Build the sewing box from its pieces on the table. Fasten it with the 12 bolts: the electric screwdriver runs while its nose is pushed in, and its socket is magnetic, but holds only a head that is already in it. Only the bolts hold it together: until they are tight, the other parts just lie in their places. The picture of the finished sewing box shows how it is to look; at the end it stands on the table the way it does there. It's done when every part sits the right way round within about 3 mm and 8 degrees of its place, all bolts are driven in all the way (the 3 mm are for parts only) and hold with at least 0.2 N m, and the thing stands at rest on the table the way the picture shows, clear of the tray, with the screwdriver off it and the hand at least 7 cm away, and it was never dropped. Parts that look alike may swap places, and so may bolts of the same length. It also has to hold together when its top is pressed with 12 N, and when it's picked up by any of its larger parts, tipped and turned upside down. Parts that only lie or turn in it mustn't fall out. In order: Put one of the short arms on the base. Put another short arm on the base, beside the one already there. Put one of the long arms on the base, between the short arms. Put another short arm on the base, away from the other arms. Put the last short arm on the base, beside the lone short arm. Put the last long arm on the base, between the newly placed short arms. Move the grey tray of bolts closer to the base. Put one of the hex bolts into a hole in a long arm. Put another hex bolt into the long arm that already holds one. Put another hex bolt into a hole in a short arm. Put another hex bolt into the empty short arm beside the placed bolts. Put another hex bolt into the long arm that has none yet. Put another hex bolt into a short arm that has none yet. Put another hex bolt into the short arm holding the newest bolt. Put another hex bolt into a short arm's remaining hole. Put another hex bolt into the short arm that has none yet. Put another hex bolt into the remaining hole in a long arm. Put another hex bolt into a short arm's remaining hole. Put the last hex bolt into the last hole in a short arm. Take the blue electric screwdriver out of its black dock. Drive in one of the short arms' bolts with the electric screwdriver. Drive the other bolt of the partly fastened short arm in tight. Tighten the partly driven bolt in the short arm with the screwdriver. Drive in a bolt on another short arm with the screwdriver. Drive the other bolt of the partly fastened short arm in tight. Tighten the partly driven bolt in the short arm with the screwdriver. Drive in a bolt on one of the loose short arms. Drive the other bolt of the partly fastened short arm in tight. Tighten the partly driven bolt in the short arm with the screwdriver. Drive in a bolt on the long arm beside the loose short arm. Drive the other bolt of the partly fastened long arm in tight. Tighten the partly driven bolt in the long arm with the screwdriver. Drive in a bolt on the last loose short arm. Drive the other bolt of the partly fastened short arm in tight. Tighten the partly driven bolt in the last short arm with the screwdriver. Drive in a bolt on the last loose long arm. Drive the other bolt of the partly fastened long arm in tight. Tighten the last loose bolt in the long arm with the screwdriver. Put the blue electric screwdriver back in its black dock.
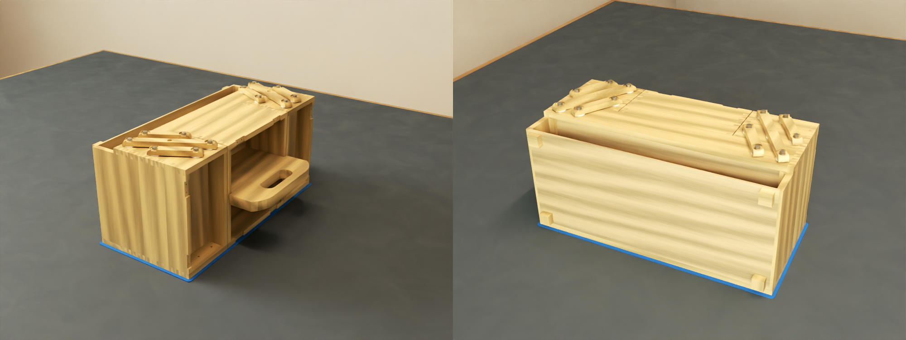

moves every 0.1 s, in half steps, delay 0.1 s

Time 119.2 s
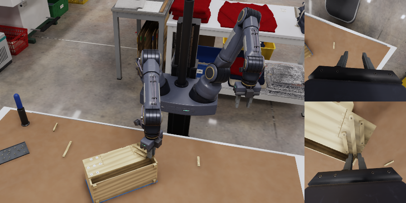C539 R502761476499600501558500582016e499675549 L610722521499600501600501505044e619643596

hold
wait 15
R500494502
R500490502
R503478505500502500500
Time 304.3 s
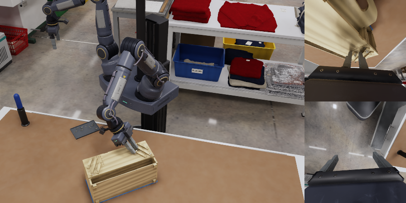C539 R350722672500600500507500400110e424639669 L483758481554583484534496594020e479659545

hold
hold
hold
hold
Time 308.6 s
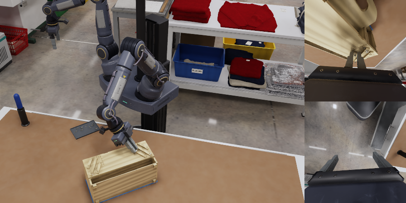C539 R350722672500600500507500400110e424639669 L483758481554583484534496594011e479659545

L501484504500504500500
L497474508502508500503
L489464516508518499500
L479458525514530499500e531474520
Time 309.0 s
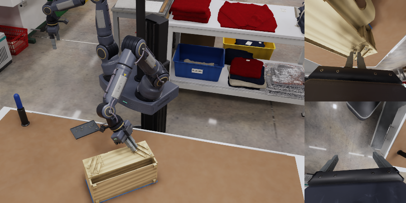C539 R350722672500600500507500400110e424639669 L483755482553583483537496593011e481657547

L471458535519544495500
L464466542521552494496
L459474547523556494500
L454478553524560492500
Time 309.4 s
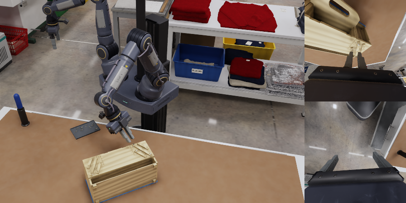C539 R350722673500600500507500400110e424639669 L476746490549584477566482573014e488650554

L455484555522558492506
L457492555522558490500
L457496555520558489500
L455498555519558487500
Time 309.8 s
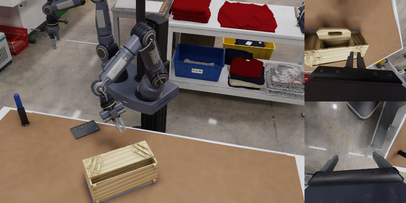C539 R350722673500600500507500400110e424639669 L466744502543585471588467534010e492647558

L455498555519558487500
L457502555519558485500
L457506557517560485500
L458510553515558484500
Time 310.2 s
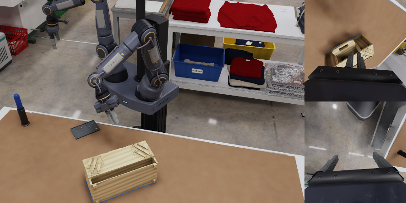C539 R350722673500600500507500400110e424639669 L456744514538585464589456489010e491646561

L456510551515558482500
L452510552515560482500
L452512552513560482500
L452514552512560480500
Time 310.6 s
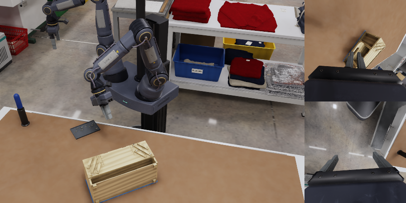C539 R350722672500600500507500400110e424639669 L446746525531585458569449448010e487647563

L454514553510558477500
L455518555510558477500
L457520555508558477500
L460522554506558477500
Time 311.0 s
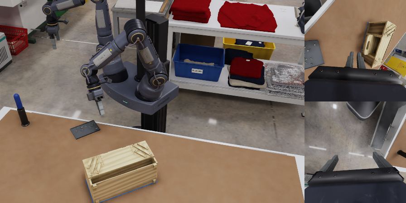C539 R350722673500600500507500400110e424639669 L438749535527584453536446424010e481648564

L460524552507558475500
L460526550507556475500
L459528545505556472500
L459532545503558472500
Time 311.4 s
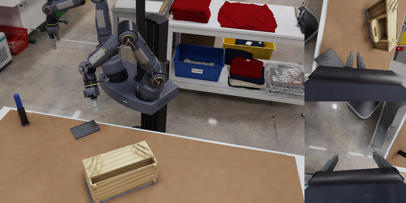C539 R350722673500600500507500400110e424639669 L428755547520582446485448416010e469653568

L461536546501558472500
L464538542501554470500
L466542543500554467500
L466544541499554469500
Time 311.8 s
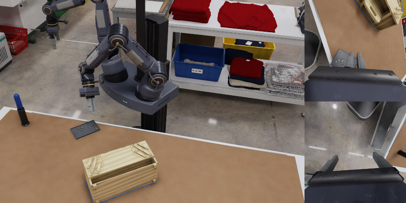C539 R349722673500600500507500400110e424639669 L419763556514578440441458431010e456659572

L468546539499554469500e448542517
L471550537498554467500
L472552533496552465500
L472556531494552464500
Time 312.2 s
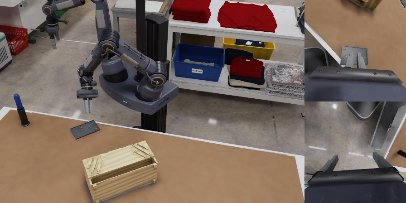C539 R350722673500600500507500400110e424639669 L412774564508575434411475461010e445669577

L479556527496548467500
L486554520497540473500
L492546513497528481500
L497534508498516489500
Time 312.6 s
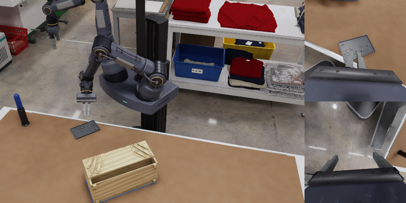C539 R350722673500600500507500400110e424639669 L408786570503571430400497493010e437679582

L499520504499508496500
L500510502
hold
hold
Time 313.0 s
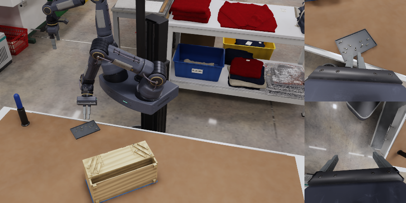C539 R350722673500600500507500400110e424639669 L407790570502571429400500498010e435682584

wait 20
L502500498
L503502494
L504502487
L504502478500498500500
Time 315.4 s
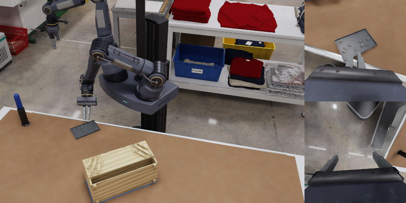C539 R350722673500600500507500400110e424639669 L407790570502571429400500498010e435682583

L503504472
L501508472500498500500
L502508478
L503510486500498500500
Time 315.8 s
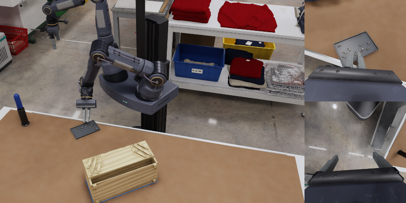C539 R350722673500600500507500400110e424639669 L407792564503571429400500496010e435683580

L503510492
L503510496
L502508498
L502506500
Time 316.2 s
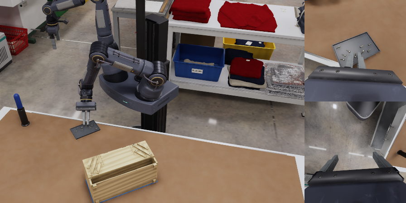C539 R350722673500600500507500400110e424639669 L407794562503571429400500496010e434684580

hold
hold
L502500500500500500490
hold
hold
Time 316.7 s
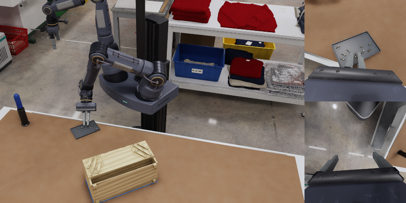C539 R350722673500600500507500400110e424639669 L407795562503571429400500496008e434685580

L502500500
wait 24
L502496500
L502490498
L505476497502500502500
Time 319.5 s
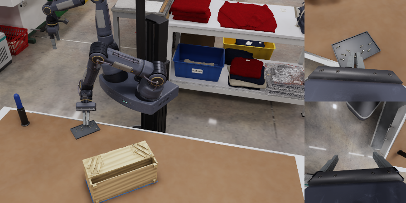C539 R349722673500600500507500400110e424639669 L407794562503571429400500496006e434684580

L509460496503498505500
L516440489508494512500e543444467
L522426478511490518500
L534422468516486523500
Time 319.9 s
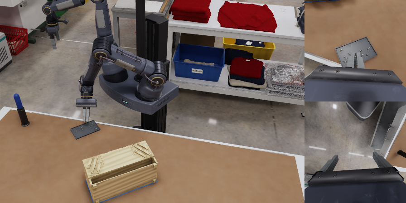C539 R350722673500600500507500400110e424639669 L410782560500575433401492492006e443673573

L543424465520484526500
L552422459521482528500
L559428456521482528500
L564434453521480528500
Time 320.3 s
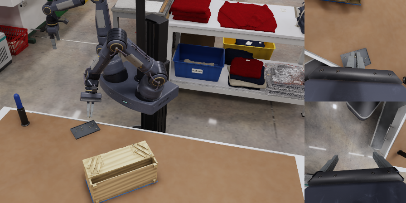C539 R350722673500600500507500400110e424639669 L420767551491583445406475477006e467656563

L568440451522480526500
L571446446524480527500
L573450444524480525500
L576454443524480525500
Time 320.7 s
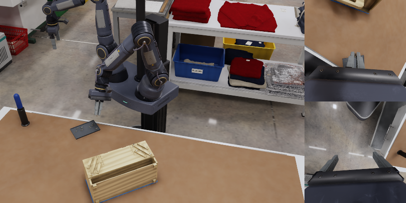C539 R350722673500600500507500400110e424639669 L434755540482589458417463459006e498646558

L576458443524480523500
L578464439527478521500
L579468437529478521500
L577472435527480521500
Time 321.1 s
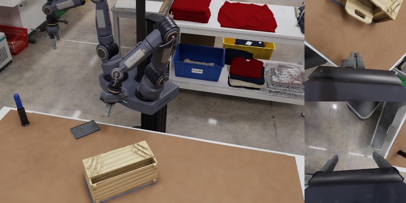C539 R350722673500600500507500400110e424639669 L449747527473592472431461439006e523644565

L579474435527480519500
L578480439527480517500
L580486439529480518500
L578492439529480518500
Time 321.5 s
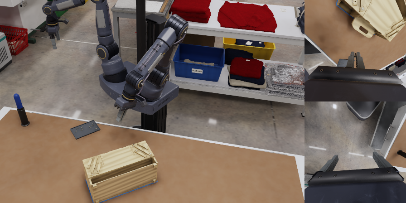C539 R350722673500600500507500400110e424639669 L466743513463592486447467422006e529644571

L574498440529480518500
L572504438530480516500
L575508436532480514500
L578516439532480512500
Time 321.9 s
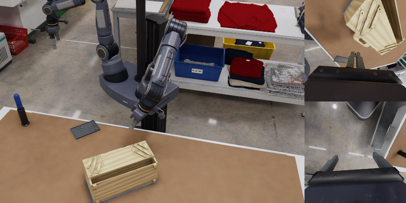C539 R350722673500600500507500400110e424639669 L482743499453588500463481409006e527647561

L578524441530480512500
L566532449526482511500
L550536462523486508500
L531534475515492505500
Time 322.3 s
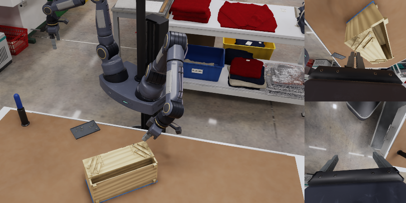C539 R350722672500600500507500400110e424639669 L495749488446583512476498403006e527655546

L519528487508496501500
L507518495
L502508500500498500500
hold
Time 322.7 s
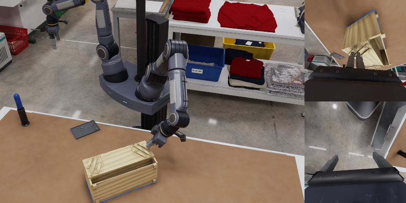C539 R350722672500600500507500400110e424639669 L498754486445582514478501403006e527659541

hold
L502498502
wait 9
L502500502
L502502502
L502506502
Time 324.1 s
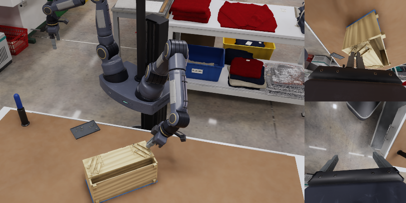C539 R350722672500600500507500400110e424639669 L498754486445582514478501402006e528659541

L503510505
L503512505
L501512504
L500510502
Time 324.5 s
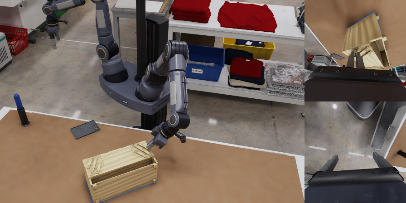C539 R350722672500600500507500400110e424639669 L498757486445582514478501402006e528659540

L500506502
hold
L500502502
hold
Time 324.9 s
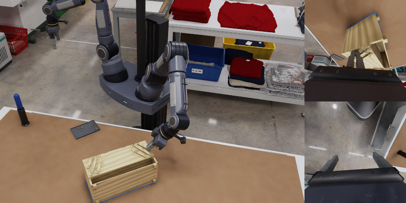C539 R350722672500600500507500400110e424639669 L498758486445582513478501402006e528660539

hold
L502498502
hold
hold
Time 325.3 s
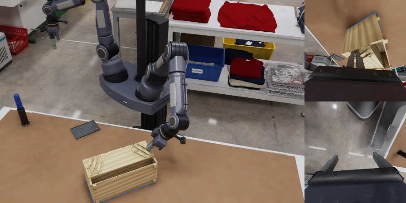C539 R350722672500600500507500400110e424639669 L498758486445582514478501402006e528660539

hold
hold
L500498502
hold
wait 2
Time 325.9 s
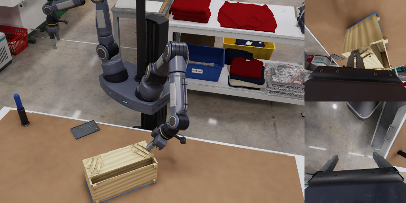C539 R350722672500600500507500400110e424639669 L498758486445582514478501402006e528660539

hold
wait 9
L502498502500500500514
L502498502500500500505
hold
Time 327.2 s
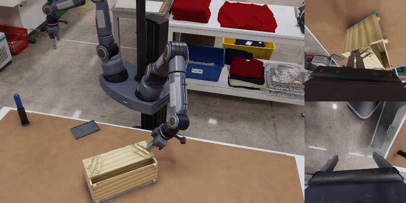C539 R350722672500600500507500400110e424639669 L498758486445582514478501402006e528660539

hold
hold
hold
hold
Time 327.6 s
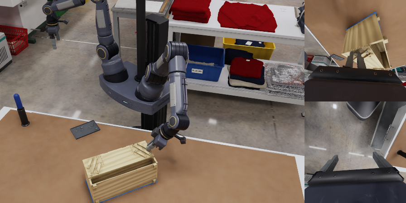C539 R350722672500600500507500400110e424639669 L498758486445582514478501402011e528660539

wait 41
L502496500
L500492502
L497480506502500498500
L490468510503498494503
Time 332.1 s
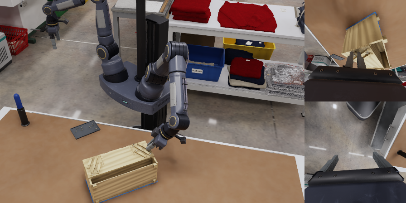C539 R350722672500600500507500400110e424639669 L498757486445582514478502402011e528659540

L478456520506496489500
L463454534509492483500
L447458547513488476500
L433466557515486472503
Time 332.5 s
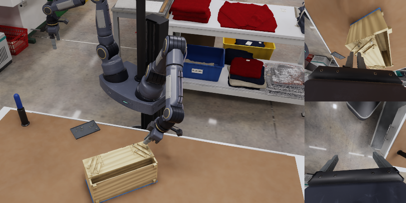C539 R350722672500600500507500400110e424639669 L492749492453587516483509402014e524652548

L426478562518486471496
L422488561516486468500
L420496561516486468500
L419500563514484468506
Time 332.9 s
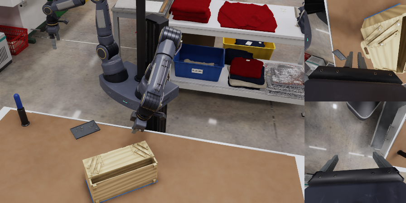C539 R350722672500600500507500400110e424639669 L476745504471593523496523403014e518649553

L426506562512484468500
L425508564512484468500
L423514563512482468500
L421520563510482467500
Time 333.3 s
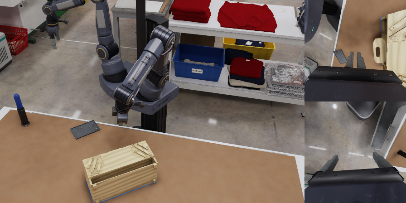C539 R350722672500600500507500400110e424639669 L460746518491595529514530406010e507650550

L424526561508484465500
L428530560508484467500
L430536558508484467500
L431542556506484467500
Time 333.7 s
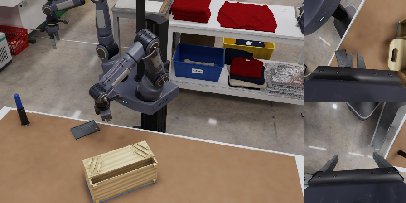C539 R350722672500600500507500400110e424639669 L443753531512593535533530410010e487655547

L433548553504484466500
L437554554504486466500
L442560550502486466500
L447566547502486466500
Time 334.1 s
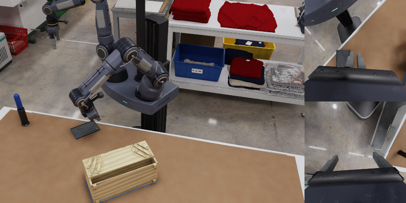C539 R350722673500600500507500400110e424639669 L429763542532586540549522416010e464667547

L452574542500486465500
L459578537500488467500
L468574529501490472500
L476568522500492478500
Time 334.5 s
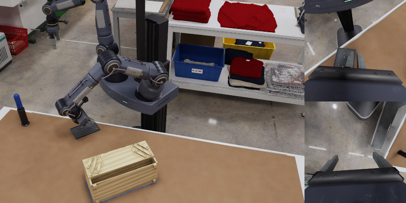C539 R349722673500600500507500400110e424639669 L419779551549575544561508421010e445688549

L486552512499494486500
L493536507499496492500
L499520504
L502510502
